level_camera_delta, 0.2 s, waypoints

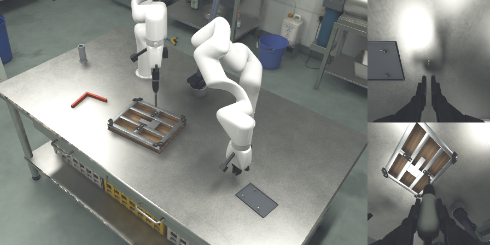R -96 953 1430, 0 100 -1, -16 1 99, 31. L 265 1173 1056, 4 100 3, -67 0 75, 9. Camera 1989, 2 66 75, 100 -3 0

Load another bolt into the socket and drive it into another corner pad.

R499497499500500500469 L508500506511500489501
